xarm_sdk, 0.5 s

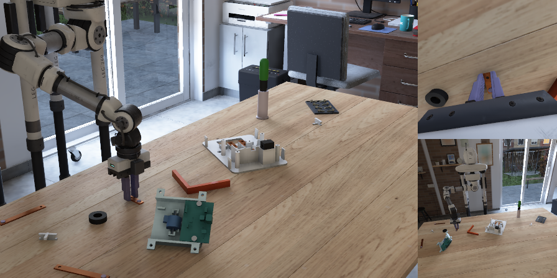R 667 -248 14, 0 0 -100, 11 99 0, 15. Base. Camera 1749 -1290 779, -57 73 -37, 79 61 0
arm.set_servo_cartesian([667.4, -248.4, 14.2, -179.9, -0.1, 173.7])
arm.set_gripper_position(118)
base.move(0.0, 0.0, 0.0)

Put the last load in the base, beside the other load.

arm.set_servo_cartesian([670.8, -227.5, 64.7, -179.9, 0.1, 172.7])
arm.set_gripper_position(2)
base.move(0.1, 0.0, 0.0)
